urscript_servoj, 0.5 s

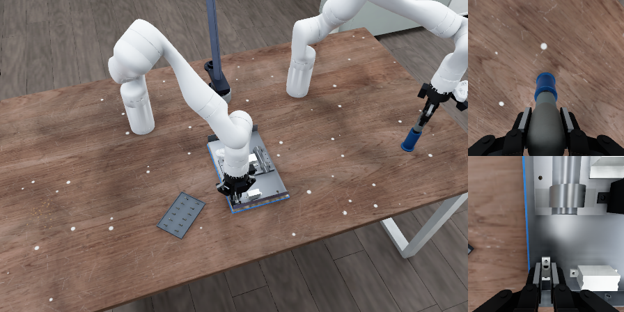R joints 8 49 -33 95 35 47 123, 498 -99 45, 1 0 -100, 1 100 0, 9. L joints -4 39 48 91 -32 64 19, 478 594 160, 0 0 -100, 64 -77 0, 34. Camera 1131 -337 1096, -58 21 -78, 32 95 1
servoj([0.1328, 0.8514, -0.5806, 1.6613, 0.6087, 0.8132, 2.1411]) # right
rq_move(227) # right
servoj([-0.0690, 0.6843, 0.8310, 1.5855, -0.5510, 1.1185, 0.3389]) # left
rq_move(153) # left

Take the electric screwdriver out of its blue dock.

servoj([0.1348, 0.8541, -0.5789, 1.6639, 0.6105, 0.8082, 2.1387]) # right
rq_move(255) # right
servoj([-0.0646, 0.6511, 0.8472, 1.5403, -0.5175, 1.1848, 0.3127]) # left
rq_move(254) # left
